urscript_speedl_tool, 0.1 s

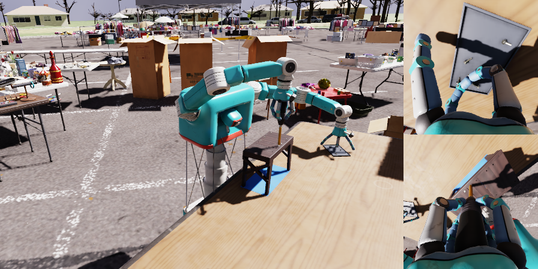R 337 395 1153, 0 100 -1, -81 0 58, 28, tips 0 -20 122, 20 0 123, 0 21 122, -20 0 122. L 776 704 1488, 0 100 0, -47 0 -88, 0, tips 0 6 110, 84 0 117, 0 -6 110, -84 0 117. Base. Camera 722, -1 38 93, 100 2 0

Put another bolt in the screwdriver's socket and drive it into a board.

speedl(in_tool([-0.005, 0.001, 0.019, 0.00, 0.00, 0.00]), a=5) # right
rq_move(230) # right
set_thumb([0.000, 0.000, 0.000]) # right
set_index([0.000, 0.000, 0.000]) # right
set_middle([0.000, 0.000, 0.000]) # right
set_ring([0.000, 0.000, 0.000]) # right
speedl(in_tool([0.000, 0.000, 0.000, 0.00, 0.00, 0.00]), a=5) # left
rq_move(255) # left
set_thumb([0.000, 0.000, 0.000]) # left
set_index([0.000, 0.000, 0.000]) # left
set_middle([0.000, 0.000, 0.000]) # left
set_ring([0.000, 0.000, 0.000]) # left
set_base([0.000, 0.000, 0.00])
